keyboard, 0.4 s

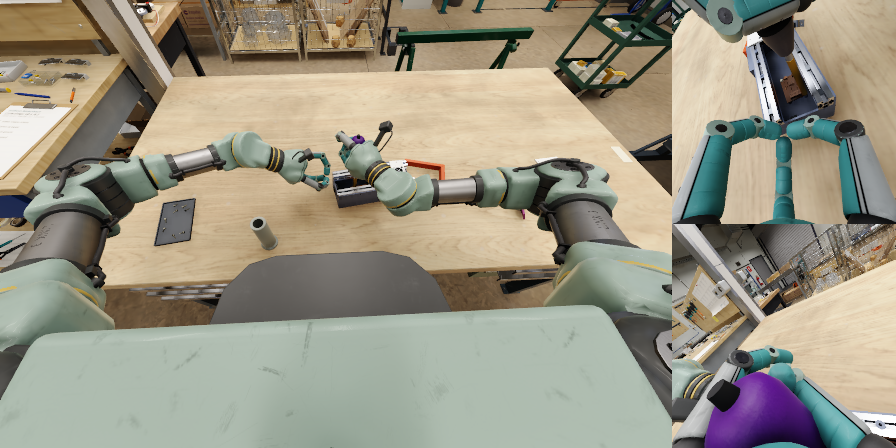R 8 403 487, -55 6 83, 40 89 20, 11, tips 0 3 136, -13 -8 57, 19 -13 85. L -26 510 444, 80 58 16, 25 -7 -97, 8, tips 0 12 133, 10 -6 133, -10 -6 132. Base. Camera 579, 0 87 49, 100 0 0

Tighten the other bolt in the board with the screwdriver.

R> x11 index 1 0 1 L> x1
